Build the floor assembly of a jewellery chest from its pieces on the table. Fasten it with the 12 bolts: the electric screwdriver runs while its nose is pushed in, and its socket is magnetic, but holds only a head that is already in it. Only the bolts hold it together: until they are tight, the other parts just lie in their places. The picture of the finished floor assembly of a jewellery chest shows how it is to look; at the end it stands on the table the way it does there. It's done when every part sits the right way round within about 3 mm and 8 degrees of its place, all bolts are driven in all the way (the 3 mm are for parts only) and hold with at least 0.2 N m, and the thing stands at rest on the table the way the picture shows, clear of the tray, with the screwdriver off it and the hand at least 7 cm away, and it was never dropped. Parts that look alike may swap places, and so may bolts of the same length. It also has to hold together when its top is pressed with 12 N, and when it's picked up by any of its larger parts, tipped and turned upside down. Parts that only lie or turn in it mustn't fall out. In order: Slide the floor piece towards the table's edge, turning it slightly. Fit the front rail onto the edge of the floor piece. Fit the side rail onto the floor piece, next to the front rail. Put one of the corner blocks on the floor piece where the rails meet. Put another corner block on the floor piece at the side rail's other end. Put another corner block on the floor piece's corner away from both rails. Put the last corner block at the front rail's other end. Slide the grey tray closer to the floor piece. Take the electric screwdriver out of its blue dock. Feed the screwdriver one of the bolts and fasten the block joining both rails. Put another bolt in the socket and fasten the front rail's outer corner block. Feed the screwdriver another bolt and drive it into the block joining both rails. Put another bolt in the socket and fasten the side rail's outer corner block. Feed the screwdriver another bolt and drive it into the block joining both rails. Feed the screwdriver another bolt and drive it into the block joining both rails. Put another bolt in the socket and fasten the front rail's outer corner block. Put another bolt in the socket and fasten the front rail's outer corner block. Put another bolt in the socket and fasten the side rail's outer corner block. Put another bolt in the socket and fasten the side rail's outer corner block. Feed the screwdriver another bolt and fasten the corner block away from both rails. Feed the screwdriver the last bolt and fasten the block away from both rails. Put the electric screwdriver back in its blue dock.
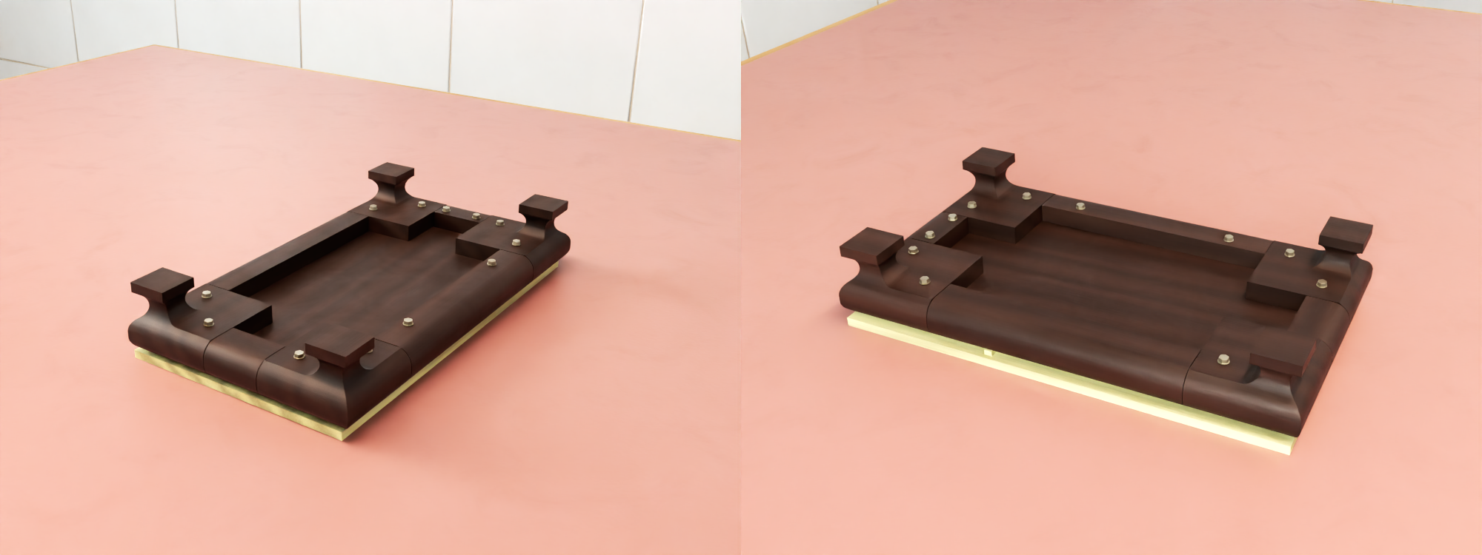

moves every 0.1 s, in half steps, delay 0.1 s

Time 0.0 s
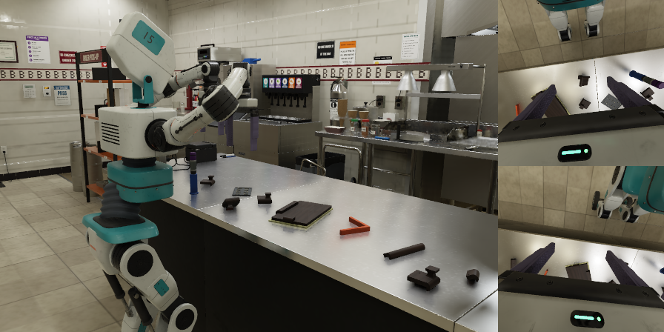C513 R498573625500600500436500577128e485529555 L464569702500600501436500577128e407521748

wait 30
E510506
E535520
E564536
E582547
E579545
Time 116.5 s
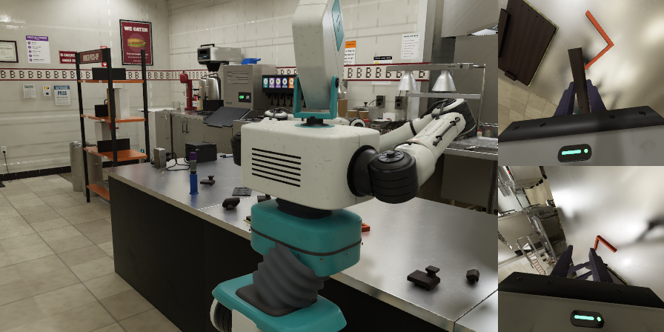C513 R607603602547551572437577487041e635536519 L590622637486599495595512471028e525551633

L428540544499540492500
L428540544499540492500
L426538545499540494500
L428538544499540494500
L428540544499540492500
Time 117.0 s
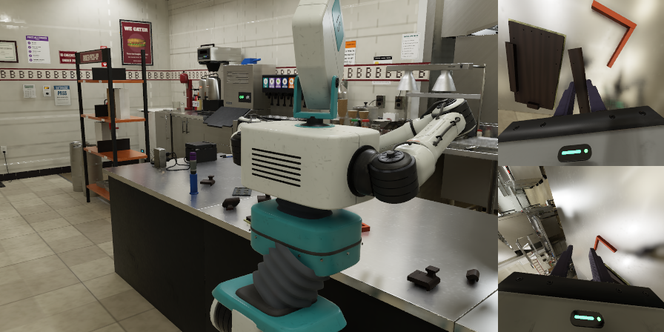C513 R607603602547551572437577487041e635536519 L570633650493600499578505437028e502557636

L433540541499538492500
L441538535499532494500
L455534527500524496500
L472526515501516497500
L486516508499508498500
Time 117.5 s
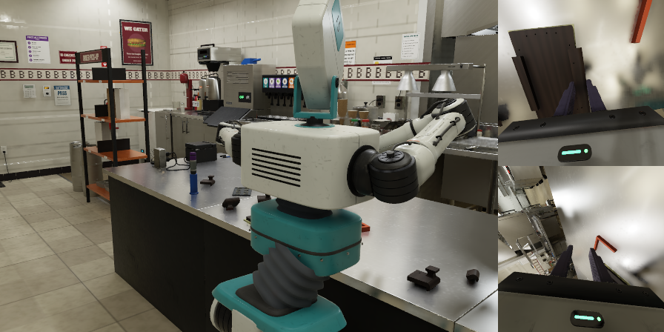C513 R607603602547551572437577487041e635536519 L553644660499600499554500416028e485561634

L495506502500504500500
hold
hold
L500500500
hold
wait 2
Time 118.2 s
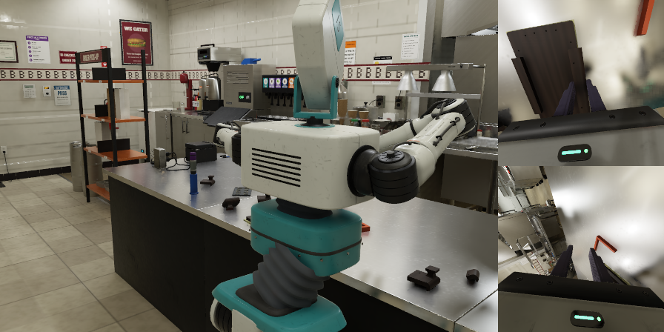C513 R607603602547551572437577487041e635536519 L551646661499600499550500413028e483562634

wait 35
L502502499
L502504499
L502508499
L500514500
L500522500
L500526500
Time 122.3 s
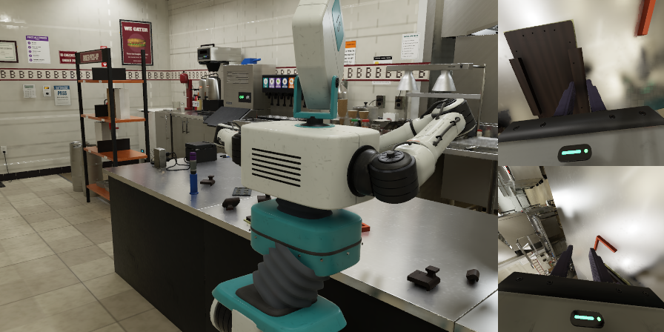C513 R607603602547551572437577487041e635536519 L551648661499600499550500413028e484563634

L500526500
L498518501
L499512503e505496502
Re502506499 L497506503
L500502504
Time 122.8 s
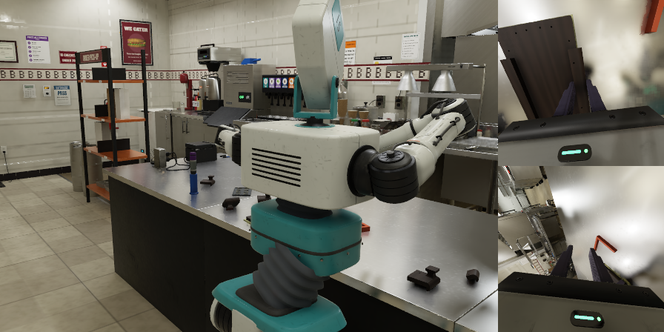C513 R607603602547551572437577487041e635536519 L551654661499600499550500413028e485564634

L497504503
hold
hold
hold
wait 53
R500492500 L499504503500500500490
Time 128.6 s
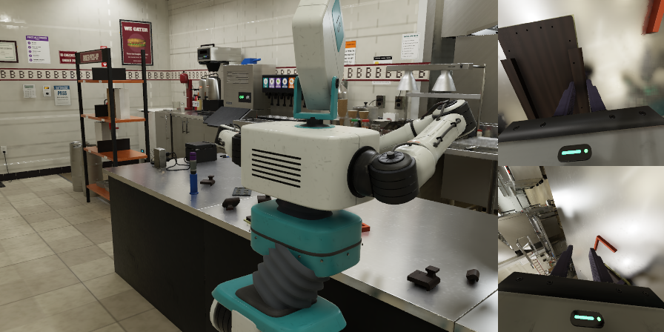C513 R607603602547551572437577487041e635537519 L551654661500600499550500413028e485564634

R502478499
R503460501 L498502501500500500516
R501444502
R499430503
R498422501
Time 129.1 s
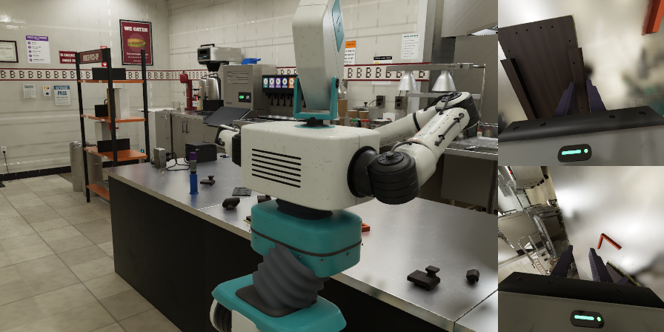C513 R607593602547551572437577487041e635532516 L551654661500600499550499413028e485564634

R500418500 L500496500
R501418502 L500488500
R500418504e496472477 L502476499
R499418503 L505466496
R500422500 L513462485499502498518
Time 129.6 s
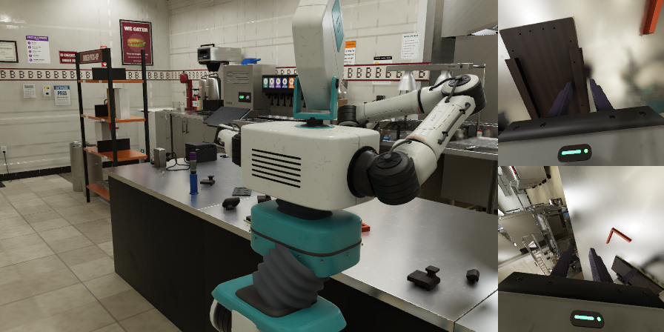C513 R607571602547551572437576487041e635522508 L551650661500600499550499413044e484563634

R502428499 L524462476500506496500
R502440499 L541470464500512491500
R500454500 L556484450499516487500e512490503
R501472502e494492496 L569496440500516485500
R501488502 L575502433500518485500e525500506
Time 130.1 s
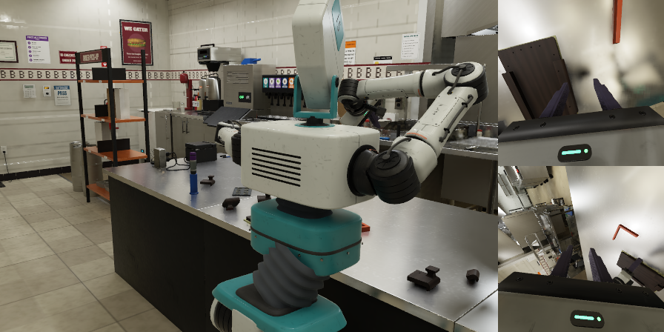C513 R607554602547551572437576487041e633515504 L562643651507600499541496409062e485561634

L576504430500520485500
L576500430499518483500
L575502429499518483500
L575500429499518483500
L576500426499520483500e544500504
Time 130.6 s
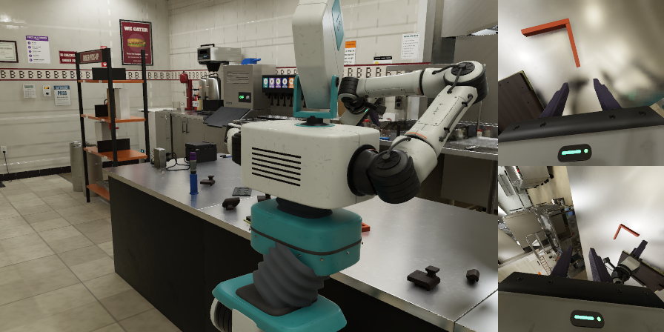C513 R607553602547551572437577487041e633514503 L583643632522598496524491403062e493562636

Re497506499 L577498428499520483500
L575500429500518485500e552506503
L573502429500518485500
L575498429501520482500
L573504428499518483500
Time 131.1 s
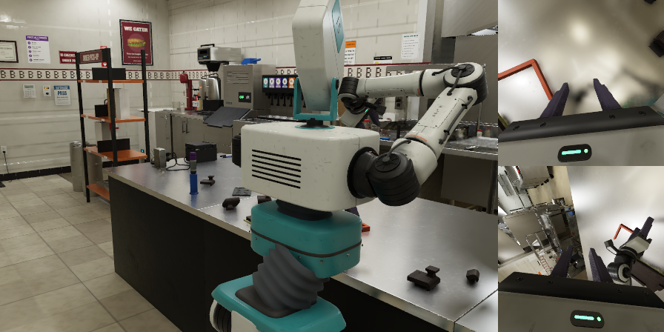C513 R607553602547551572437577487041e632515503 L604643612535593491504489401062e507564637

L573504429499518483500e558512491
L573502429501520482500
L573500429501520482500
L572500430499518483500
L572500432499518483500e559516480
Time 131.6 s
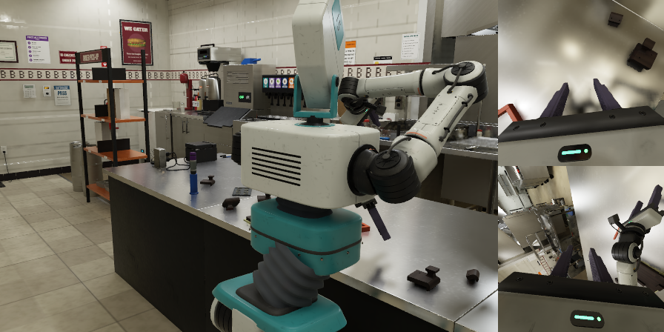C513 R607553602547551572437577487041e633514503 L624644592546587483484490402062e524568634

L573500429499518483500
L573498429501518482500
L573500429501518482500
L573500428499520483500
L571502428499520483500e558518463
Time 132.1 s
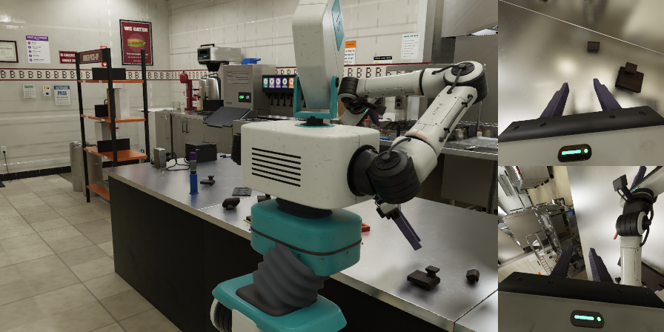C513 R607553602547551572437577487041e633514503 L644644573555579474466493406062e541573627

L568504432501518484500
L565508435500516485500
L561510441499514487500
L551516453500510489500
L540516467501506493500
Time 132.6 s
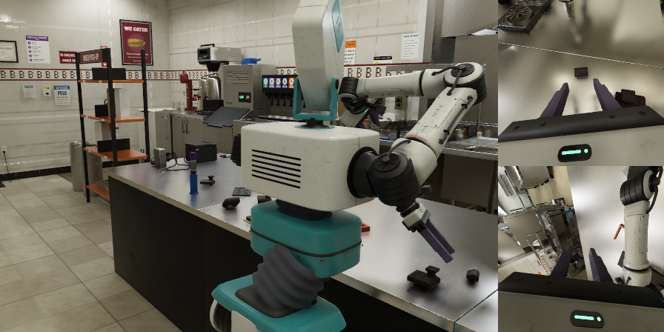C513 R607553602547551572437577487041e632515503 L662646555560571464451498413062e556580614

L527516481
L514512492
hold
hold
L500500500
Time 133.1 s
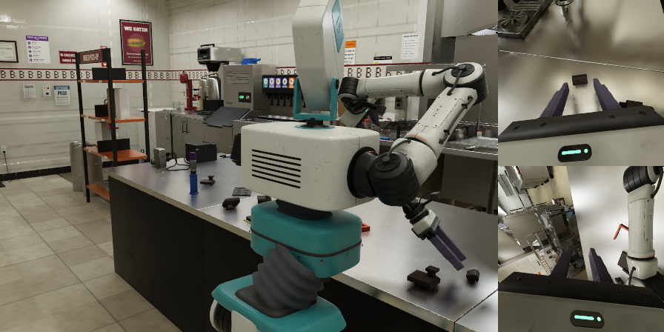C513 R607553602547551572437577487041e632515503 L667649551561570463449499414062e561583608

hold
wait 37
L505504498
L512510497
L517518494500502500500
L521522493
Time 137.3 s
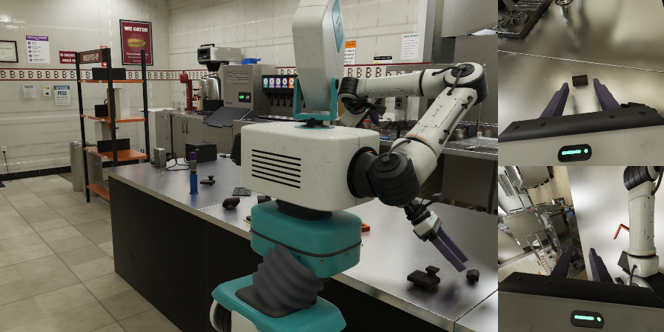C513 R607553602547551572437577487041e632515503 L669651550561570463449500414062e561584607

L520520491
L518516492
L514514492
L509510496501502497500
L505504498
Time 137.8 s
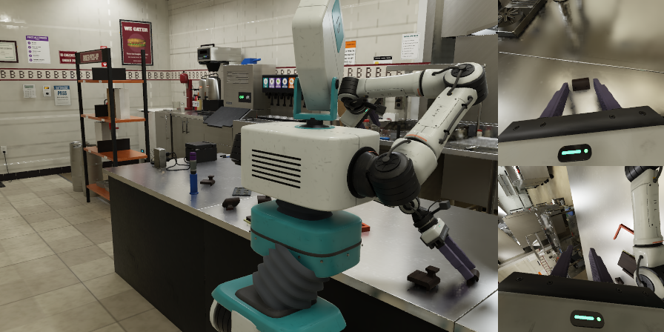C513 R607553602547551572437577487041e632515503 L674655548561570463448499415062e565588600

L502500499500500500500
L500500500
L500500500500500500460
L500500500500500500460
L500500500500500500460
hold
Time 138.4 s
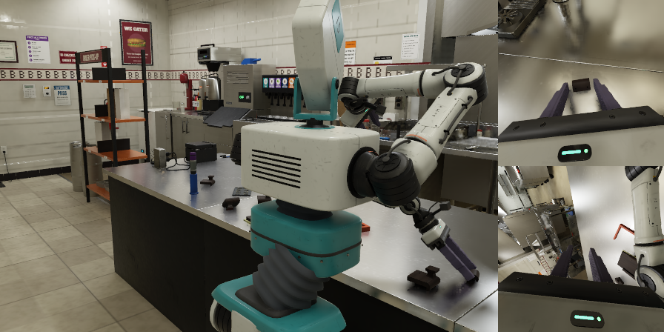C513 R607553602547551572437577487041e632515503 L674656548561570463448500415062e565589599

L500500500500500500460
L498500501500500500490
L500500500500500500490
L500500500500500500490
hold
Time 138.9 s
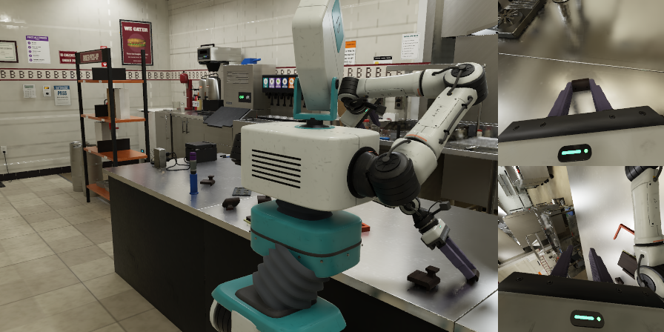C513 R607553602547551572437577487041e632515503 L674656548561570463448500415042e565588600

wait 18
L501496502
L500484504
L495472513501498502500
L490466526500494504500
L487466543500492504500
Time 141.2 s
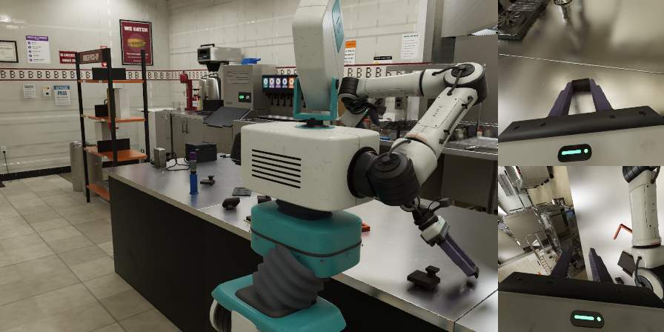C513 R607553602547551572437577487041e632515503 L674652549561570463448500414042e565586601

L484464562500490504500
L479468575499488507500
L476472583500486509500
L476476588500484509500e470468540
L472476589500484509500
